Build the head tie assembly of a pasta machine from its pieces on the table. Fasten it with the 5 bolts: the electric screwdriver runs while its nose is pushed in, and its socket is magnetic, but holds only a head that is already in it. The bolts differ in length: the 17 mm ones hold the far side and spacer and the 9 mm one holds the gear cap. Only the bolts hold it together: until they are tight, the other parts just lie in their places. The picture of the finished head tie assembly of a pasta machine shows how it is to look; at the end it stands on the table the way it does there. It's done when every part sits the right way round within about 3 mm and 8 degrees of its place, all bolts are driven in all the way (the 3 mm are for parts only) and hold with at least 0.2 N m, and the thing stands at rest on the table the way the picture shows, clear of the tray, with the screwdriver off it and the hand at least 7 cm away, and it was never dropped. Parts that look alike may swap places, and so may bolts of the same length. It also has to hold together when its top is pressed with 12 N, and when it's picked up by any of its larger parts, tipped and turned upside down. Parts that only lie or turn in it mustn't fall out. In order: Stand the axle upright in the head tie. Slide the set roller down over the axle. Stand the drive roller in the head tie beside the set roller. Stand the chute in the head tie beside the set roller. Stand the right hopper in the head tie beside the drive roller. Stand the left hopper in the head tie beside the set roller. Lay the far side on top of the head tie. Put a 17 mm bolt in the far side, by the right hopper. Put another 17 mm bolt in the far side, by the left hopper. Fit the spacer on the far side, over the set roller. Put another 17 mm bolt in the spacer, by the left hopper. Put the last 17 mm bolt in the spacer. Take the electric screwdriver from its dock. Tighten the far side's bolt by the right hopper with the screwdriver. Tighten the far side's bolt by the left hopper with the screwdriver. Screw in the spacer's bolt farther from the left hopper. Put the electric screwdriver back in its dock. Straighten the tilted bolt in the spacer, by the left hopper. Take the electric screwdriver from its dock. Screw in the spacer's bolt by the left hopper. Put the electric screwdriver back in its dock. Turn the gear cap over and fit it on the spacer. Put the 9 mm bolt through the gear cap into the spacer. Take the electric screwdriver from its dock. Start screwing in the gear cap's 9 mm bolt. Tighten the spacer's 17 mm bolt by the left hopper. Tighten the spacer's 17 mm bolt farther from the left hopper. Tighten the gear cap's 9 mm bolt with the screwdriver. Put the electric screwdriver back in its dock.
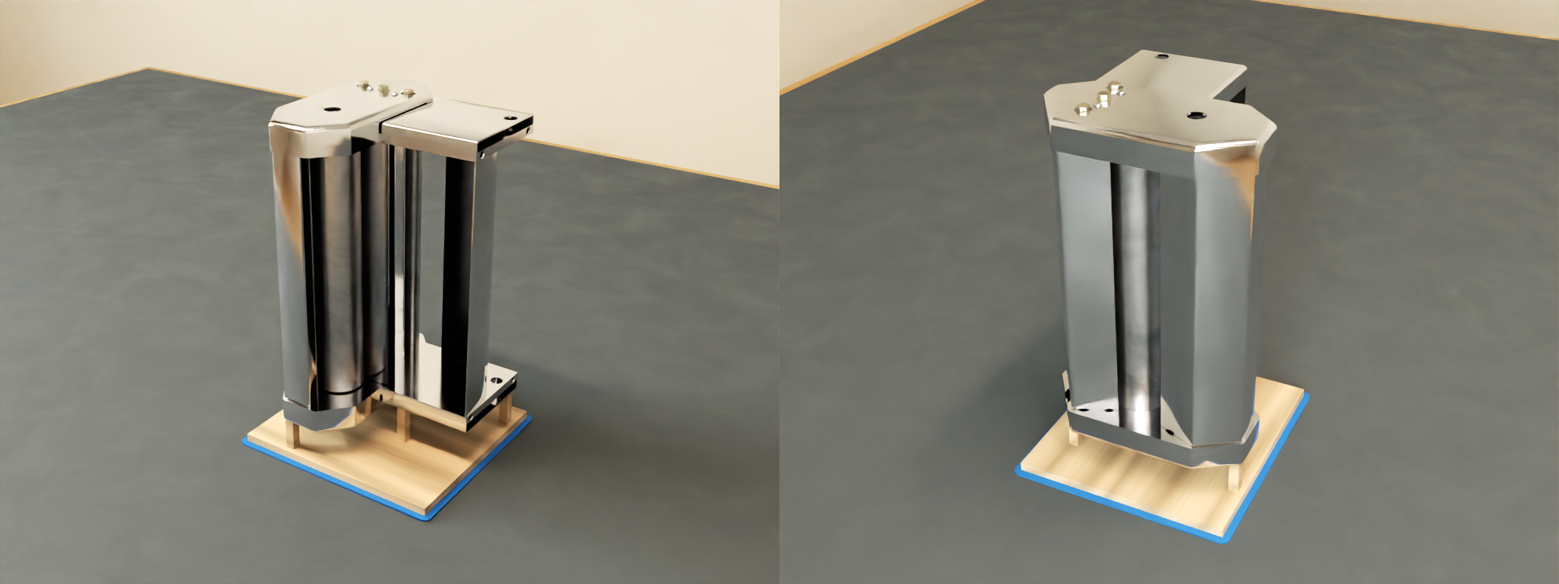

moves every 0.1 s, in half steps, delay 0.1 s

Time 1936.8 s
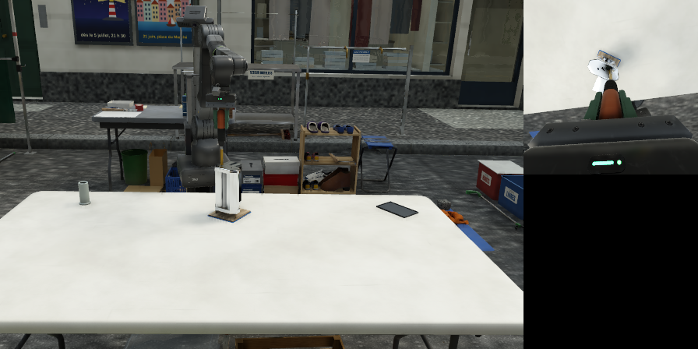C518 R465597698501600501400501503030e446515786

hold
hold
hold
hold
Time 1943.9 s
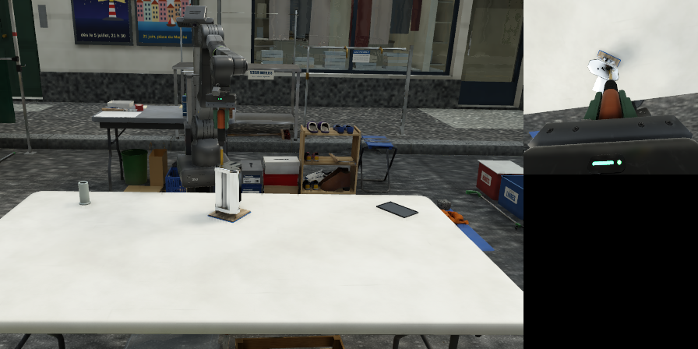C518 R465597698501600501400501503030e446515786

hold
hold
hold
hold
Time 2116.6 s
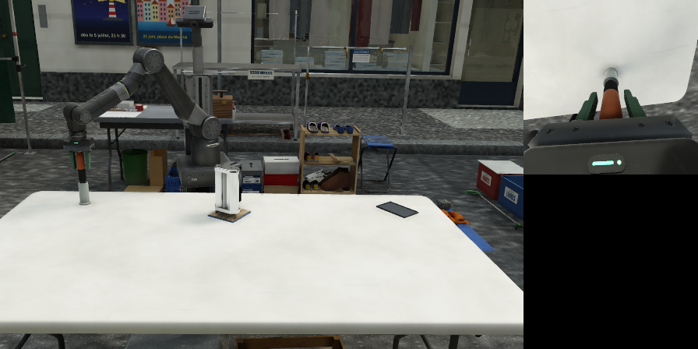C518 R317647720501600501400501503049e384539760

R502444502
R502432502
R502428500
R502432500
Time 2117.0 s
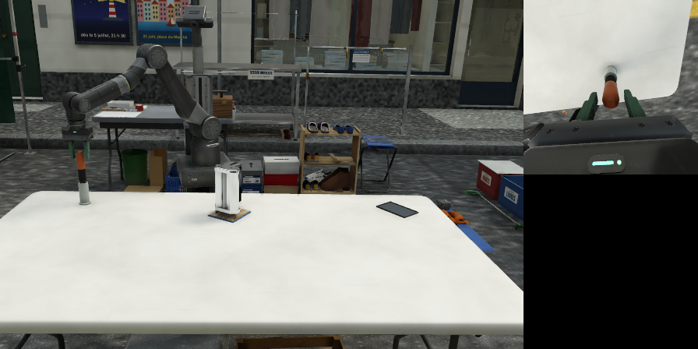C518 R317635720501600501400501503049e387535763

R502440500
R502454502
R502474502
R502490502
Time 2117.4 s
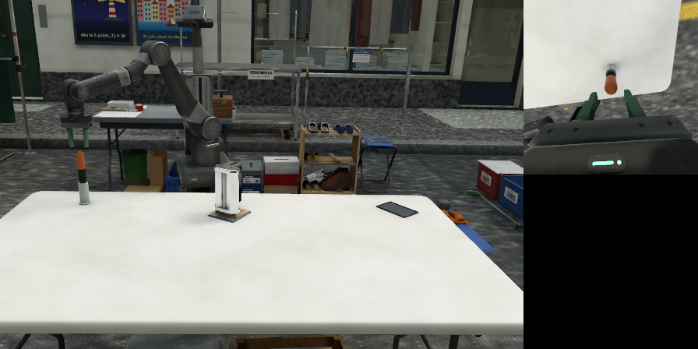C518 R317623720501600501400501503049e391532766

hold
hold
hold
hold
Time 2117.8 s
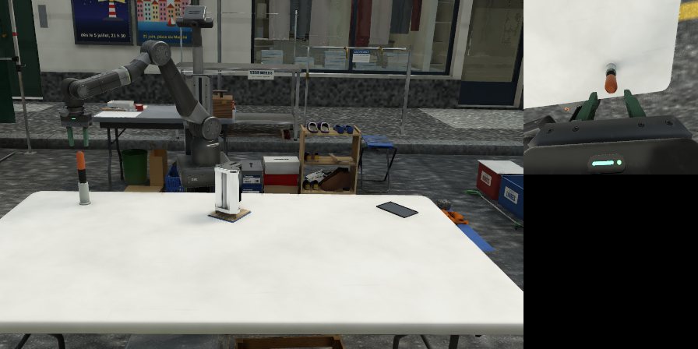C518 R317623720501600501400501503049e391532766

hold
hold
hold
hold
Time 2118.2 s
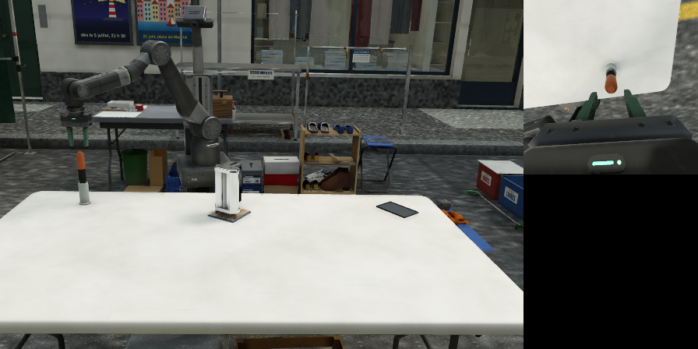C518 R317623720501600501400501503049e391532766

done
